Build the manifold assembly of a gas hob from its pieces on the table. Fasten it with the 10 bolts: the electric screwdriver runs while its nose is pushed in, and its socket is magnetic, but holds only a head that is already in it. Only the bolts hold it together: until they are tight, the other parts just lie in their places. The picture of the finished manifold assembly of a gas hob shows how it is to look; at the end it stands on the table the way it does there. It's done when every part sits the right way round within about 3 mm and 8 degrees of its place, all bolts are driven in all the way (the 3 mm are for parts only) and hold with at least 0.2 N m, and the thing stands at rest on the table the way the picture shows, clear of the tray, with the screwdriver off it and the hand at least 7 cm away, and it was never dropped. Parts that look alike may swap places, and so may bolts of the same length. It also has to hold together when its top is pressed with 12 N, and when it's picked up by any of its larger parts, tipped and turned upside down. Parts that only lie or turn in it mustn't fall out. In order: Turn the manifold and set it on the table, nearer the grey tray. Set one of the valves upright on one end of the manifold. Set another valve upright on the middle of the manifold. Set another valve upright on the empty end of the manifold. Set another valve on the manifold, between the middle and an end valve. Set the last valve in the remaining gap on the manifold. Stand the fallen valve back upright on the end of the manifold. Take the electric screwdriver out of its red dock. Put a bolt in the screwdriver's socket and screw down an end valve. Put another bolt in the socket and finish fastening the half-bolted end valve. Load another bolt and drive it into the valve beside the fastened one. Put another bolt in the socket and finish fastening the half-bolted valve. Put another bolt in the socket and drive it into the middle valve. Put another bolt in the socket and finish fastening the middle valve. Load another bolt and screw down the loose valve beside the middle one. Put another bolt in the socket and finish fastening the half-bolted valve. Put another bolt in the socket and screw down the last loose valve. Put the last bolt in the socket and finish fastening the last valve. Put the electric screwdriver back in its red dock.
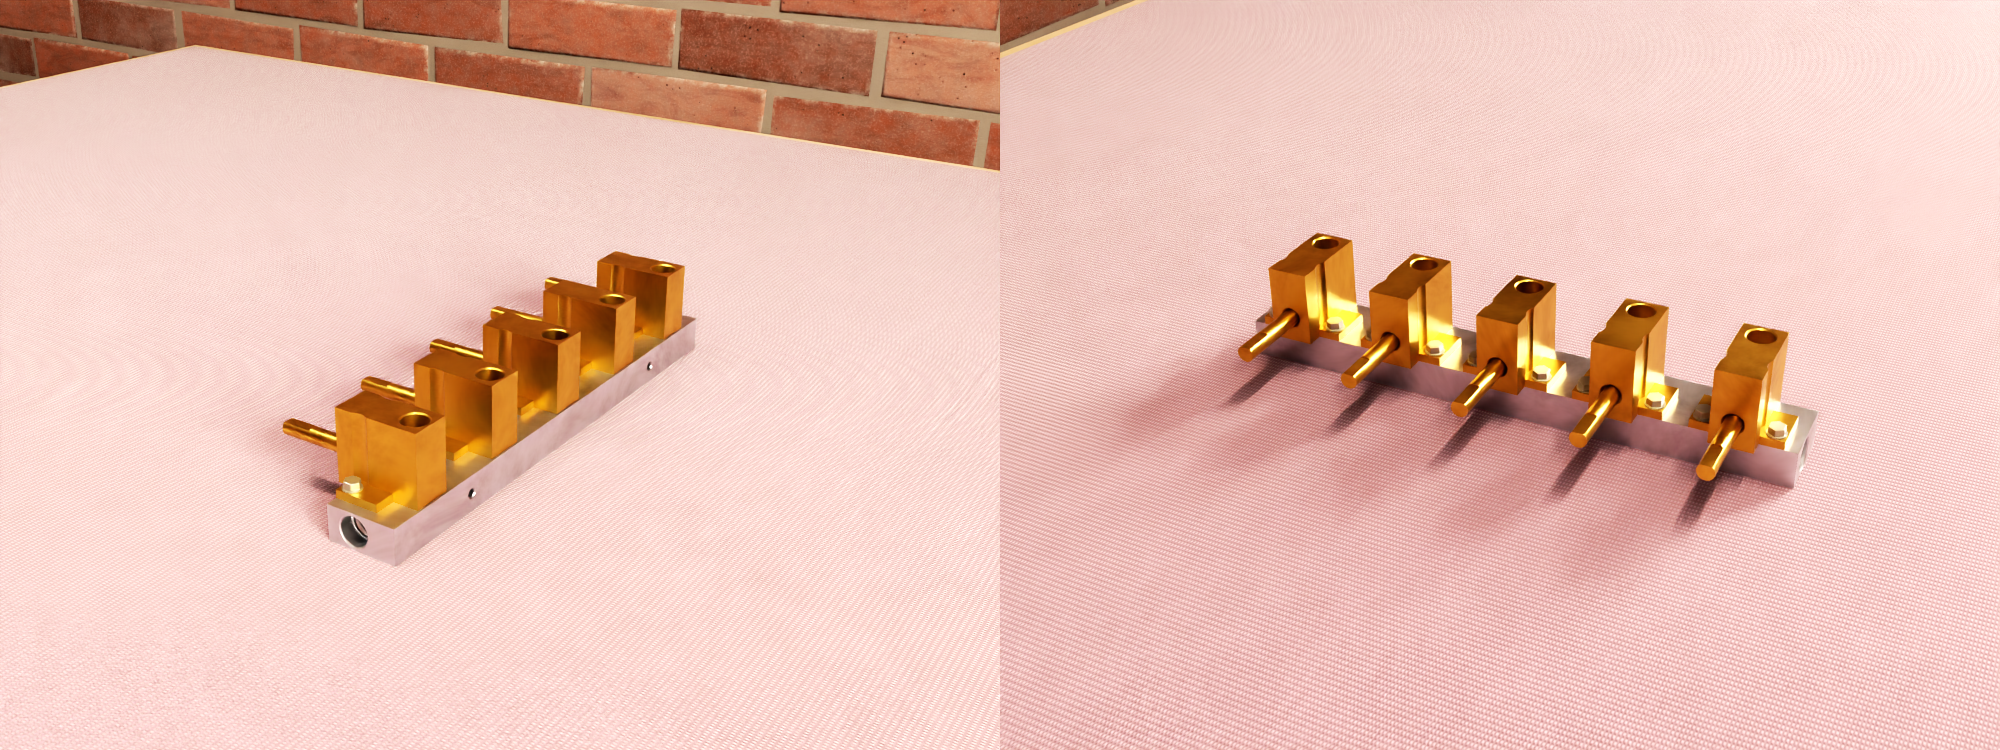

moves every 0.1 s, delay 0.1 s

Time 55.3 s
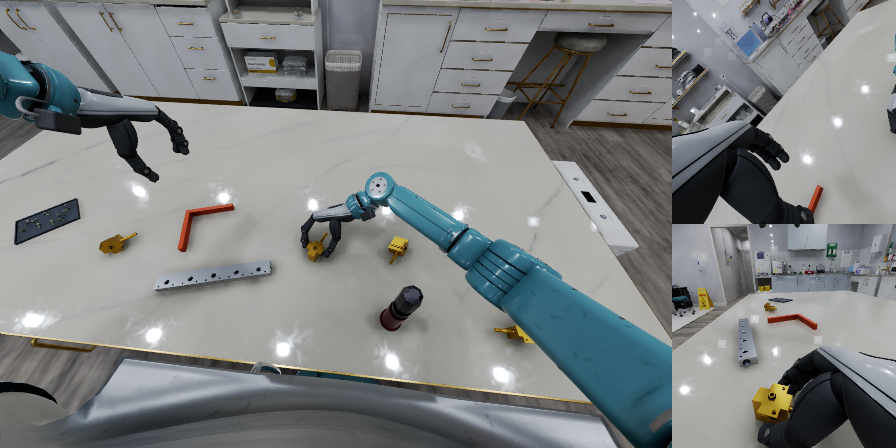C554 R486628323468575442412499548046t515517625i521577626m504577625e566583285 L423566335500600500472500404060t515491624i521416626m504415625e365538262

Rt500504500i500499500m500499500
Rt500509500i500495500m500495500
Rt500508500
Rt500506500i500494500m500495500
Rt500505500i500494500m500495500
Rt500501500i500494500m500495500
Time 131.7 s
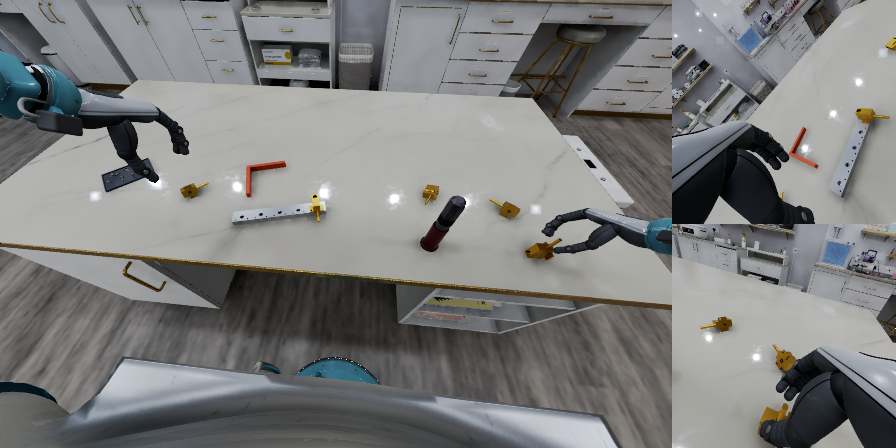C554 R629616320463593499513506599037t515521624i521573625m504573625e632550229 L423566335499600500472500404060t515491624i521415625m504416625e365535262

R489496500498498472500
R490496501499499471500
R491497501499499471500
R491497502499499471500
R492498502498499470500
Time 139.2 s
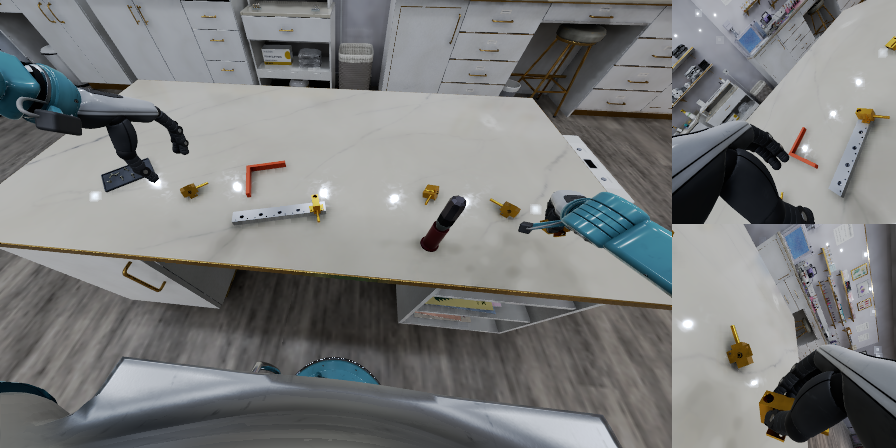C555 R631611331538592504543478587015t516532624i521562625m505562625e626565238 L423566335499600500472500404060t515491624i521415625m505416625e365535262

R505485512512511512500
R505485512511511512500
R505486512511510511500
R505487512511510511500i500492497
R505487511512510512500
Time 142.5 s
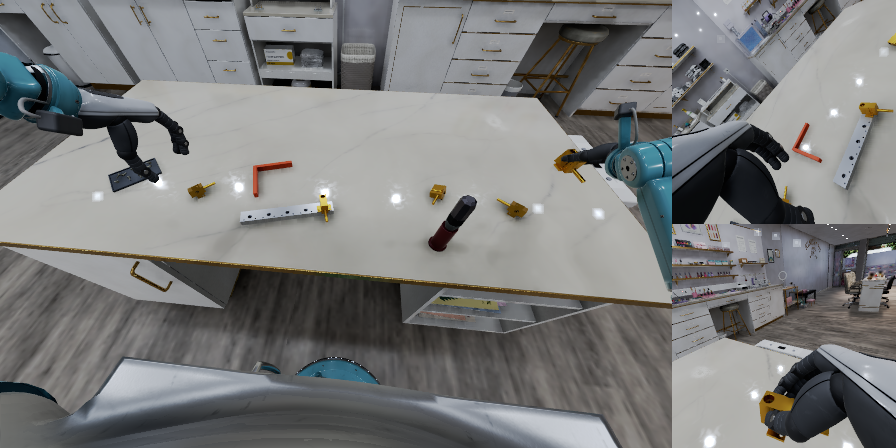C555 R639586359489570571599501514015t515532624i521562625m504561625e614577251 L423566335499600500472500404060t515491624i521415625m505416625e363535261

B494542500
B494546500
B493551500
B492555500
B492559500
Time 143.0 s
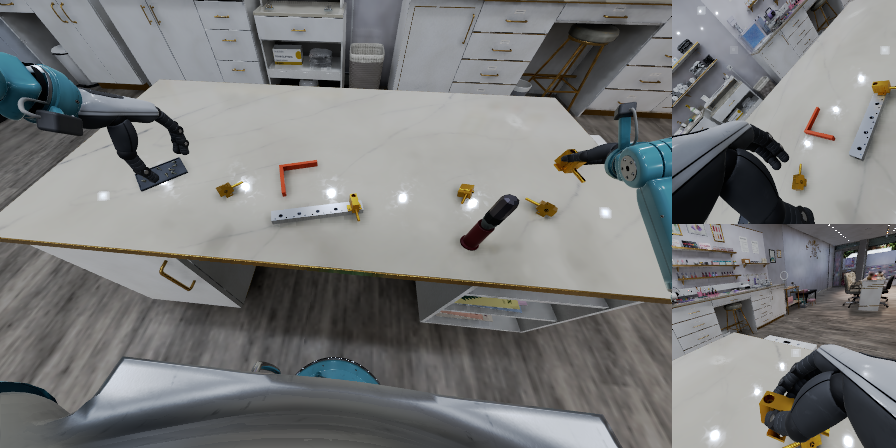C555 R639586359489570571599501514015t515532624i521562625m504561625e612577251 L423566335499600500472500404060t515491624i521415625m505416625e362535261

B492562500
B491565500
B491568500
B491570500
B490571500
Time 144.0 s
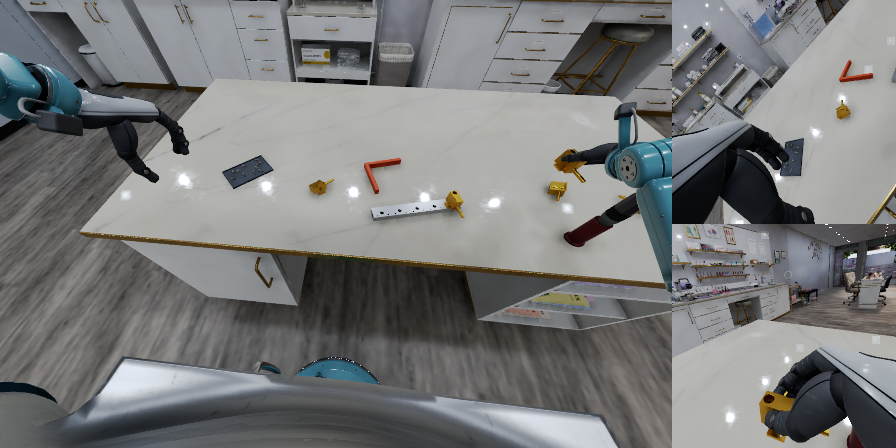C555 R639586359490570571599501514015t515532624i521562625m504561625e612577251 L423566335499600500472500404060t515491624i521415625m504416625e361535261

B491567500
B491564500
B492562500
B492558500
B493554500
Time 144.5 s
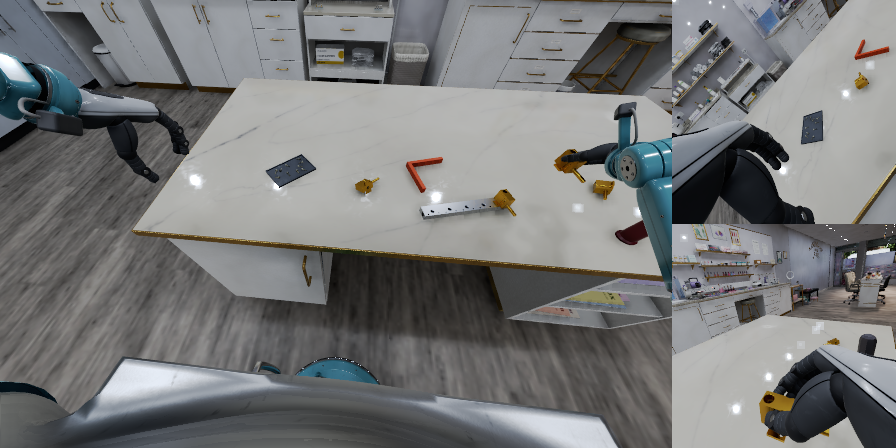C554 R639586359490570571599501514015t515532624i521562625m504561625e613577251 L423566335499600500472500404060t515491624i521415625m505416625e362535262

Ri499493498 B493550500
B494545499
B495540500
Ri500492498 B495534500
B496528500
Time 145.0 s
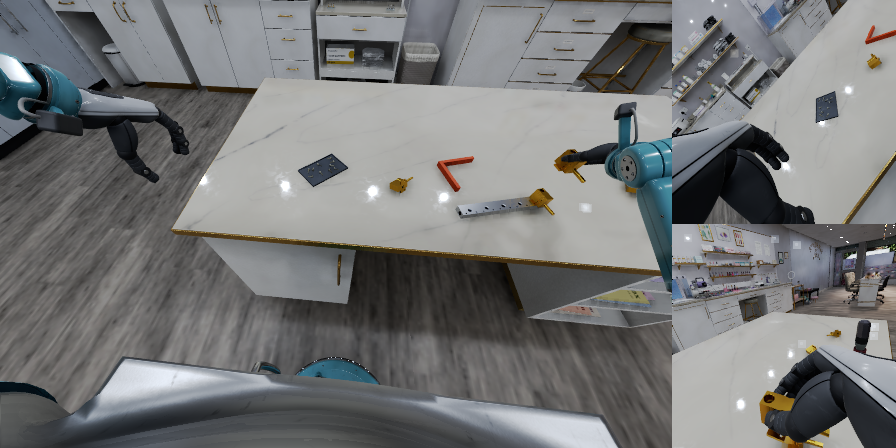C555 R639586359490570571599500514015t515532624i520562625m504561625e614577251 L423566335499600500472500404060t515491624i521415625m504416625e364535262

B497522500
B498517500
B499511500
hold
hold
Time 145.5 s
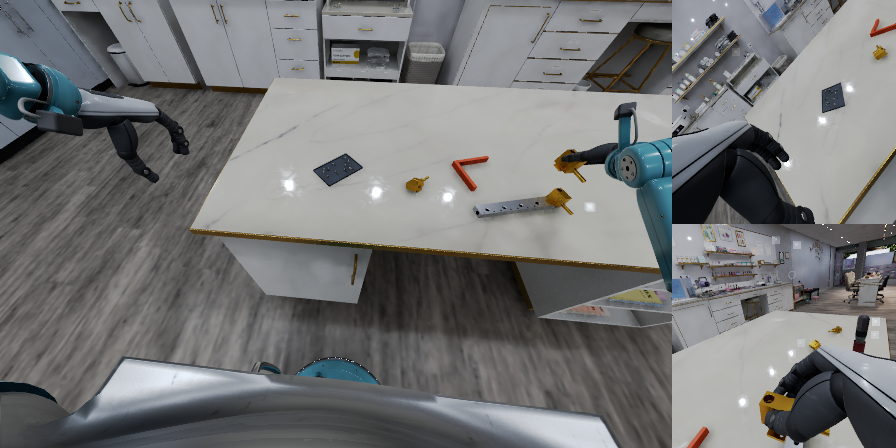C555 R640586359490570571599500514015t515532624i521562625m504561625e616577251 L423567335499600500472500404060t515491624i521415625m504416625e366535262

hold
hold
hold
hold
hold
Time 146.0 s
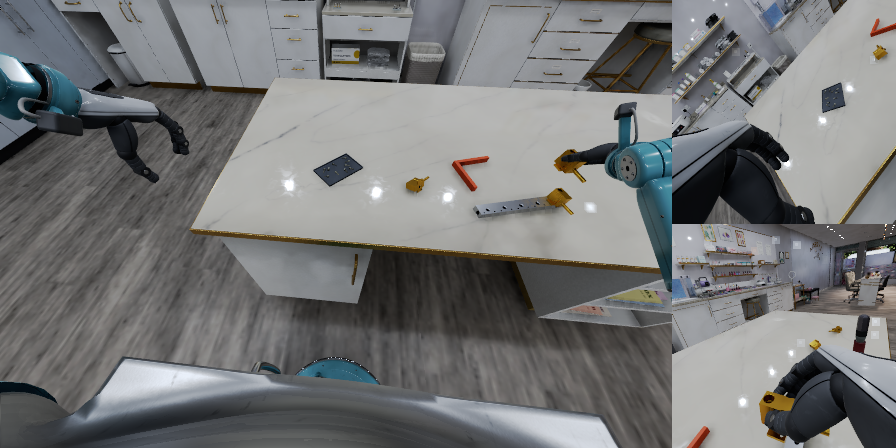C555 R639586359489570571599501514015t515532624i521562625m504561625e616577251 L423566335499600500472500404060t515491624i521415625m505416625e365535262

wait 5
R500503500
R500507500
R499518500
R498528499
R497538497
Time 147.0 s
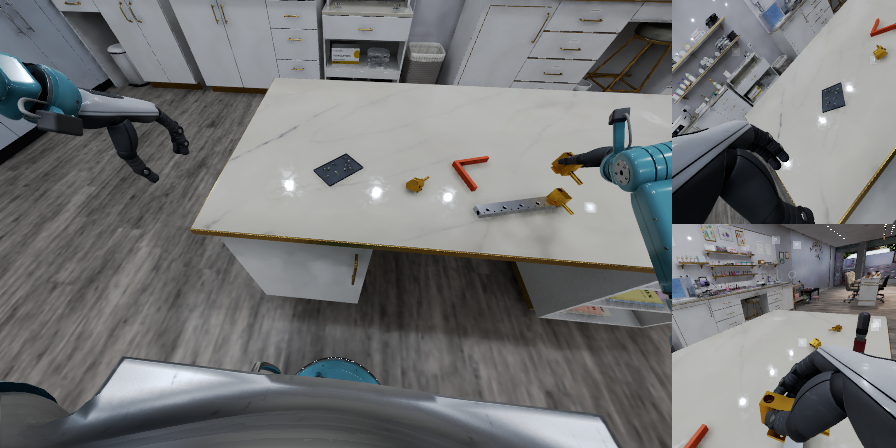C555 R639591359489570571599501514015t515532624i521562625m504561625e614580250 L423566335499600500472500404060t515491624i521415625m504416625e365535262

R497542497m501492496
R498542498e491513494
R499538499
R500532500t500514496
R499526501500501500500
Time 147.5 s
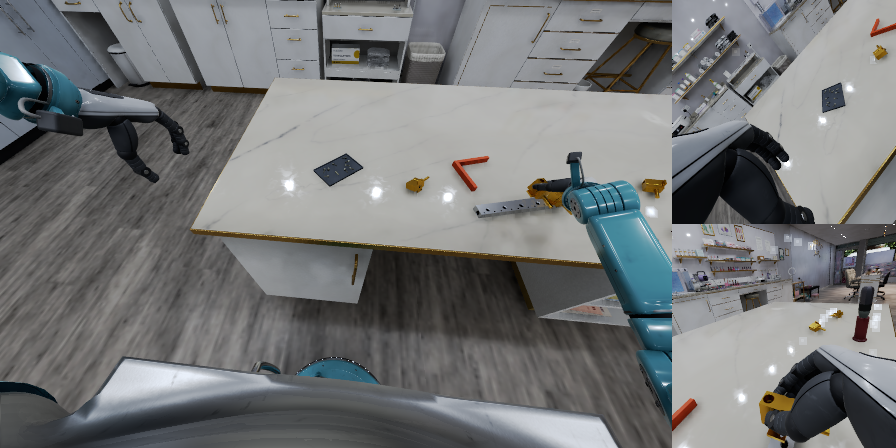C555 R638612358489570571599501514015t515532624i521562625m504561625e609587247 L423567335499600500472500404060t515491624i521415625m504416625e365535262

R499517501
R499510500
R499504499
hold
hold
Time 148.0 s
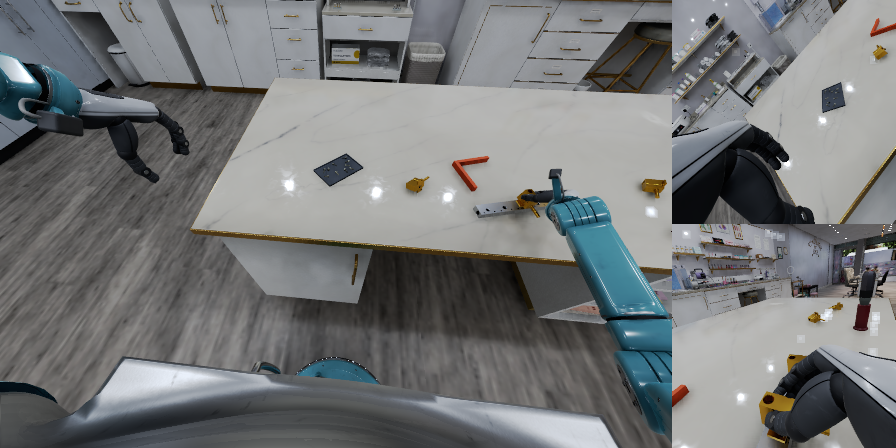C555 R638620358490569571599501513015t515531624i521561625m504561625e607589248 L423567335499600500472500404060t515491624i521415625m505416625e365535262

hold
Rt501515496
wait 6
Rt502516495
hold
hold
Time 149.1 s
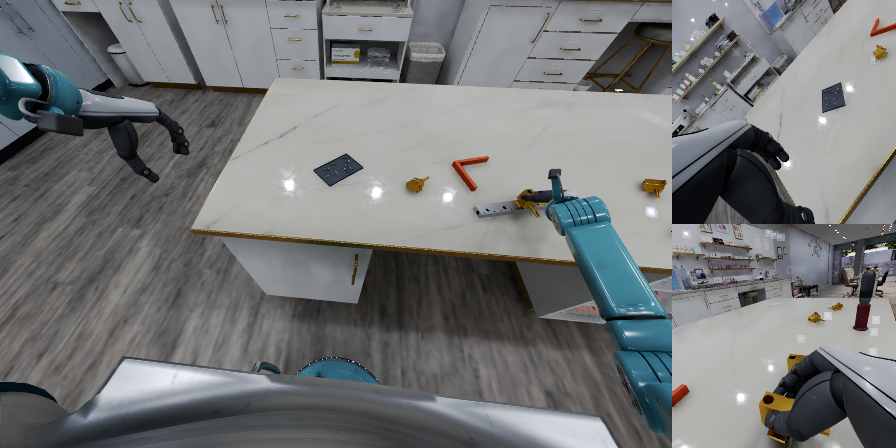C555 R638619358490569571599501513015t515531625i521561625m504561625e607589248 L423567335499600500472500404060t515491624i521415625m504416625e365535262

hold
Rm500493497
hold
hold
R500499500
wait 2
R500500500499499500500
R501500500497499499500
R501500501495499498500
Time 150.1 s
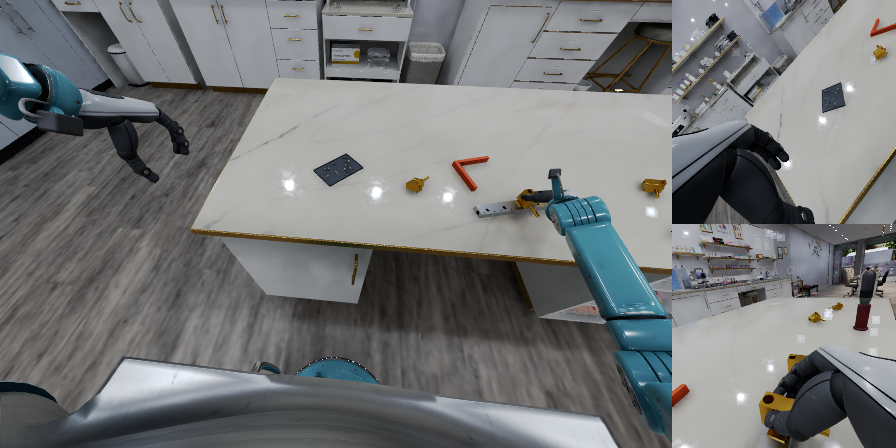C555 R638620358490570570599501514015t515532625i521561625m504561625e607588248 L423567335499600500472500404060t515491624i521415625m504416625e365535262

R501501501495500498500
R501502500497500499500
R500503500
R500504500
R500504500
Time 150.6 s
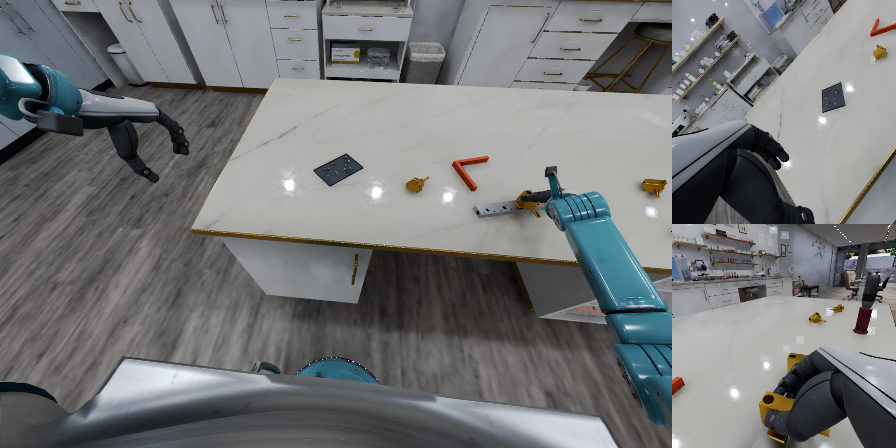C555 R638621359491574566599499514015t515532625i521561625m504561625e607588250 L423567335499600500472500404060t515491624i521415625m504416625e365535262

R499502500
hold
R500500499
hold
hold
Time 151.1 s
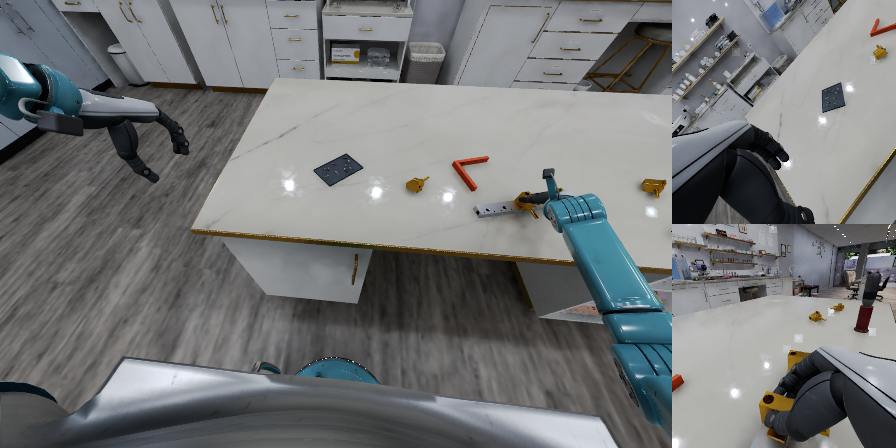C555 R638622359491574566599499514015t515532625i521561625m504561625e607588250 L423567335499600500472500404060t515491624i521415625m505416625e365535262

R500499500
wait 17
R500500500t500508498i500496499m500496499
Rt500501500i500499500m500499500
Rt500499500i500501500m500501500
Rt500499500i500502500m500502500
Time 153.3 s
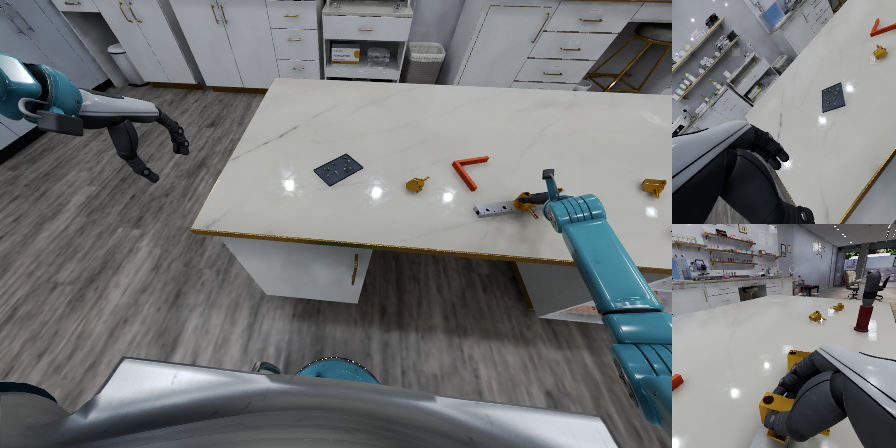C554 R638622359491574567599499514018t515530625i521563625m504562625e607588250 L423567335499600500472500404060t515491624i521415625m504416625e365535262

Rt500498500i500502500m500502500
Rt500498500i500503500m500503500
R500500500t501494500i500505500m500505500
Rt501495500m500505500
Rt500497499i500503500
hold
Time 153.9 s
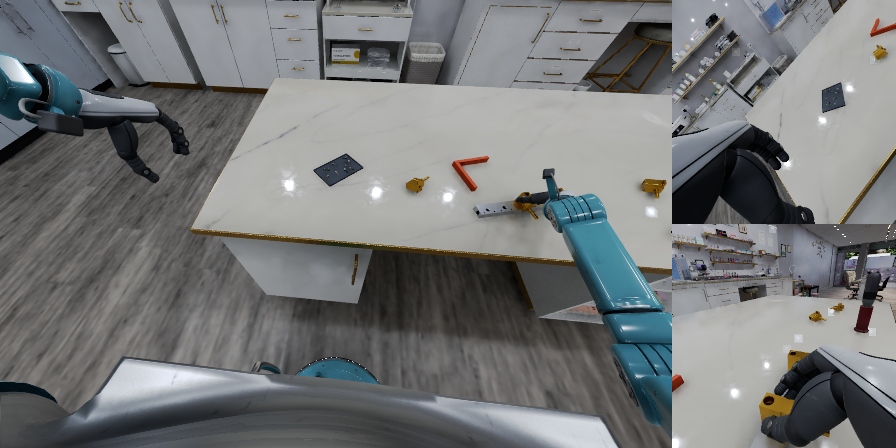C554 R638622359491574566599499514030t515524624i521569625m504569625e607588250 L423567335499600500472500404060t515491624i521415625m504416625e365535262

hold
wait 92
R500498499
R500496497
R501491495e508495494
R502485492
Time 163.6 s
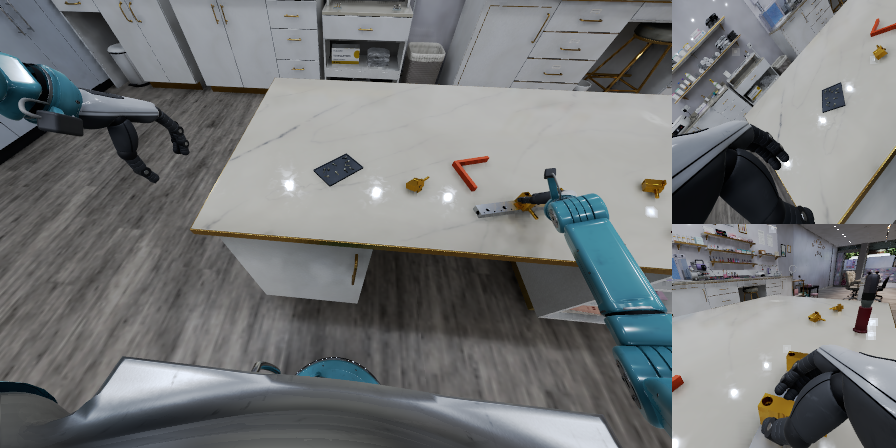C554 R638620358491574567599499514030t515524624i521569625m504569625e608587249 L423567335499600500472500404060t515491624i521415625m504416625e365535262

R502481489499498500500
R500480486499495500500t500499500i500501500m500501500
R498483485500490501500t500494500i500507500m500507500
R496489483500483501500t500488500i500512500m500512500
R493494482500477501500t500486500i500514500m500514500
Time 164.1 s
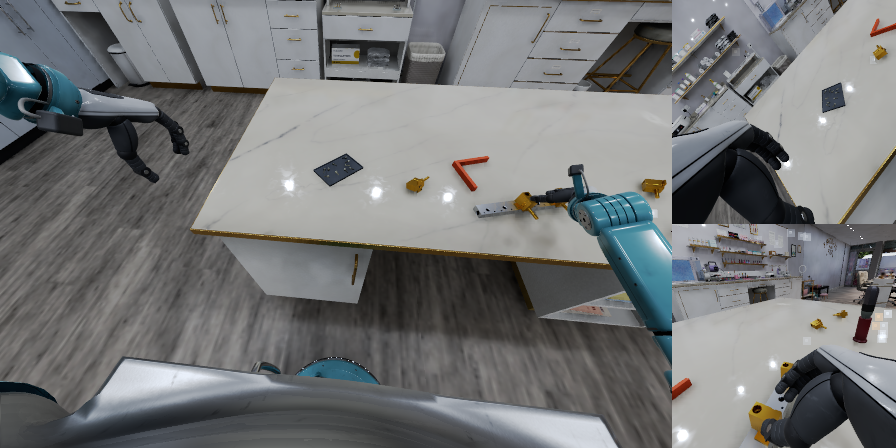C554 R637612350481575564596500528042t515519624i521575625m504576625e617581239 L423566335499600500472500404060t515491624i521415625m504416625e365535262

R490497482500473501500
R489499483500472502500
R491501484499473502500
R493501485499475502500e514471493
R493500486500476501500
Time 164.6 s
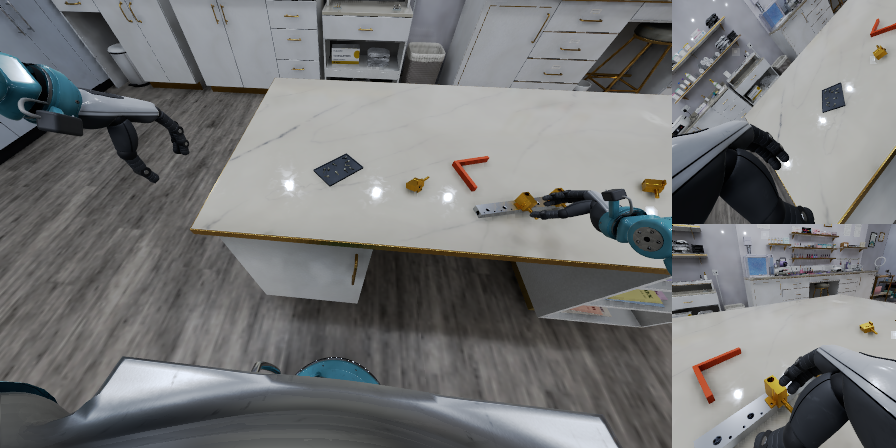C554 R631611341452574547572503569061t515509624i521585625m504585625e627564229 L423566335499600500472500404060t515491624i521415625m504416625e365535262

R491500487500475501500
R490500486500473501500
R488500485500471502500
R488499485501470502500
R489499485501470502500
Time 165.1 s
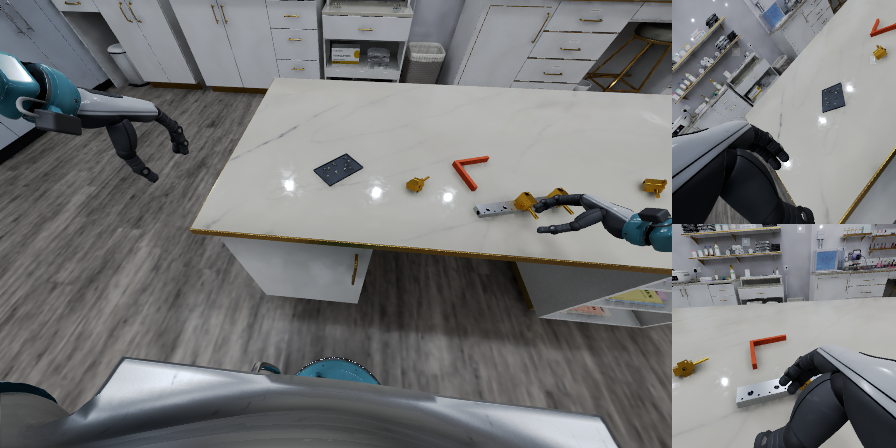C554 R625611332434573519531503595061t515509624i521585625m504585625e626568232 L423566335499600500472500404060t515491624i521415625m504416625e365535262

R488499484500471501500
R488499484499471501500
R487500484499471501500
R486501485500471501500
R485501485499471501500
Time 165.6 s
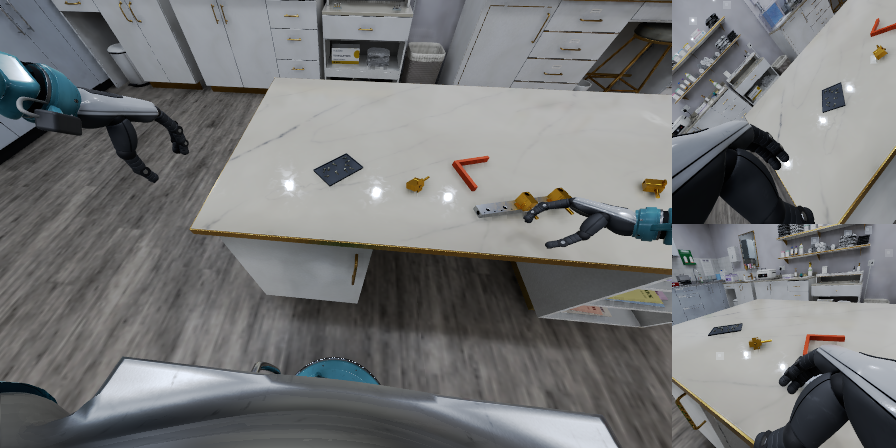C554 R618611322432571483479502598061t515509624i521585625m504585625e622570247 L423566335499600500472500404060t515491624i521415625m505416625e365535262

R485500484499471501500
R486501484499471501500
R487502484499470500500
R486501484499470500500
R486500483499471500500
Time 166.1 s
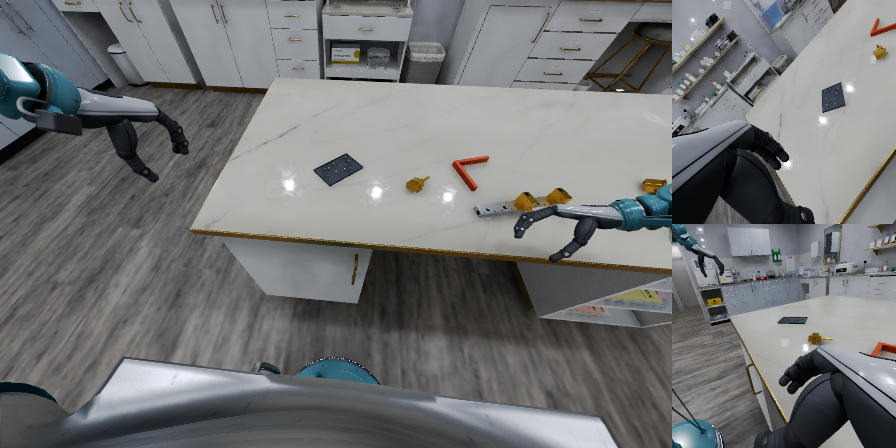C555 R611611312448570451432501573061t515509624i521585625m504585625e616567263 L423566335499600500472500404060t515491624i521415625m505416625e365535262

R486501483499472501500e492493517
R486501484499473501500e496489512
R487501484500473500500e500486509
R486500483500472501500e502486506
R486501484499474501500e502488505
